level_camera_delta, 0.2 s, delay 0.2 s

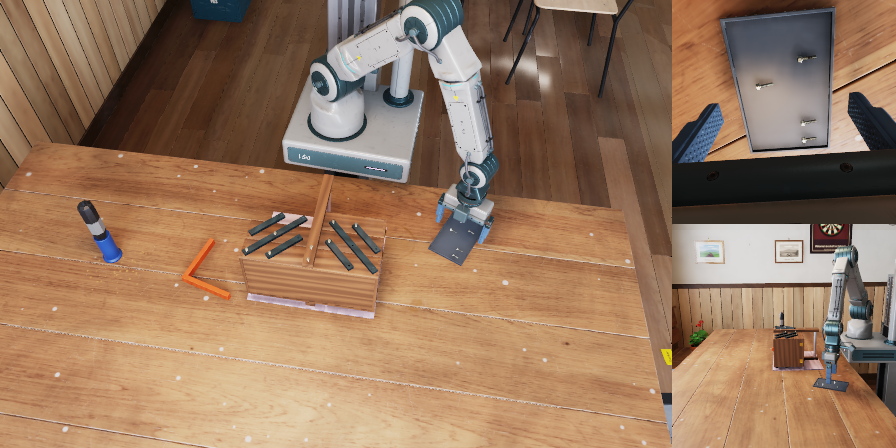R 325 1131 846, 0 100 0, 83 1 -56, 110. Base. Camera 1937, 0 80 60, 100 0 0

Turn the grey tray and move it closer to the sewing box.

R500511499 B500500500
